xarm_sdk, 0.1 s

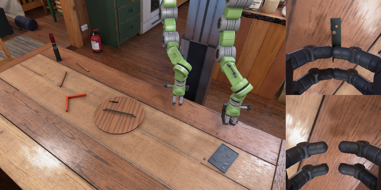R 415 93 842, -2 -2 -100, -90 -43 3, 14, tips 18 -15 130, 18 15 130, -18 15 130, -18 -15 130. L 386 390 825, 1 -1 -100, 90 44 0, 0, tips 18 5 129, 18 -8 130, -18 -6 131, -18 6 131. Base. Camera 1258 423 1710, -61 -42 -68, -56 83 0
right.set_servo_cartesian([414.6, 93.0, 842.0, 178.2, -0.7, -64.7])
right.set_gripper_position(92)
right.move_thumb(18.4, -14.8, 130.0)
right.move_index(18.4, 14.9, 130.0)
right.move_middle(-18.4, 14.6, 130.3)
right.move_ring(-18.4, -15.1, 130.4)
left.set_servo_cartesian([385.6, 389.9, 825.0, -179.9, 0.9, 116.2])
left.set_gripper_position(0)
left.move_thumb(18.4, 4.6, 129.2)
left.move_index(18.4, -7.8, 129.6)
left.move_middle(-18.4, -5.6, 130.8)
left.move_ring(-18.4, 5.5, 130.9)
base.move(0.0, 0.0, 0.0)

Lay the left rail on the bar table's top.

right.set_servo_cartesian([415.3, 89.1, 841.9, 178.3, -0.4, -64.7])
right.move_thumb(18.4, -14.7, 130.0)
right.move_index(18.4, 15.0, 130.0)
right.move_middle(-18.4, 14.7, 130.2)
right.move_ring(-18.4, -15.2, 130.4)
left.set_servo_cartesian([386.3, 386.2, 826.6, -180.0, 0.6, 116.2])
left.set_gripper_position(3)
left.move_thumb(18.4, -3.0, 124.2)
left.move_index(18.4, 3.0, 123.9)
left.move_middle(-18.4, 10.3, 120.4)
left.move_ring(-18.4, -10.4, 120.5)
base.move(13.4, -34.1, 0.0)
